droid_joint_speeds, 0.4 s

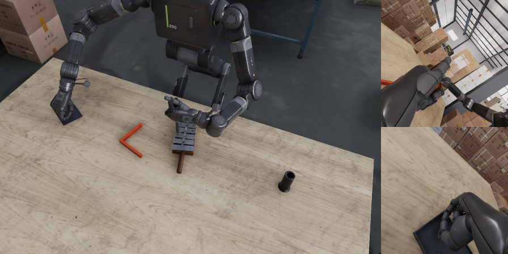R joints 39 59 -51 89 42 -43 34, 544 -377 15, 9 0 -100, 100 2 9, 0, tips 18 38 106, 20 51 108, 7 44 64, -11 42 57, -22 41 52. L joints 21 27 -13 90 130 -72 11, 408 99 235, -55 -81 20, -83 55 -10, 0, tips 68 -94 79, 22 -32 70, 5 -30 61, -12 -28 58, -29 -50 72. Torso joints 282. Base. Camera 1167 517 1083, -58 -25 -77, -40 91 1

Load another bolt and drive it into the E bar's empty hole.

[0.17, 0.09, -0.19, -0.24, 1.12, 0.30, -1.43, 1.00, 0.000, 0.000, 0.000, 0.000, 0.000, 0.000, 0.000, 0.000, 0.000, 0.000, 0.000, 0.000, 0.000, 0.000, 0.000, 0.00, 0.00, 0.00, 0.00, 0.00, 0.00, 0.00, 1.00, 0.000, 0.000, 0.000, 0.000, 0.000, 0.000, 0.000, 0.000, 0.000, 0.000, 0.000, 0.000, 0.000, 0.000, 0.000, 0.000, 0.000, 0.000, 0.000]
